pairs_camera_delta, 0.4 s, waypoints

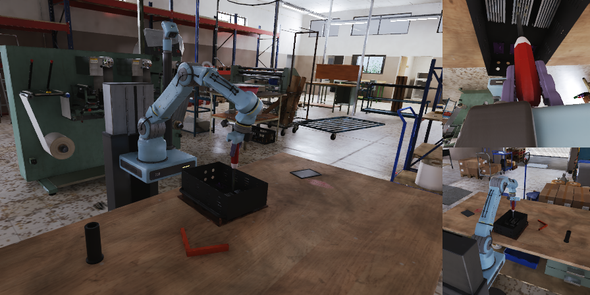R 60 15 1124, -22 90 37, -51 22 -83, 27. Base. Camera 559, 4 -96 -28

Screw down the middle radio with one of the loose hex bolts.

position x=-3 y=+22 z=+9 rotation rx=+0.0 ry=+0.0 rz=+0.1 grip=-26 | base forward=+0 left=+0 turn_left=+0.0
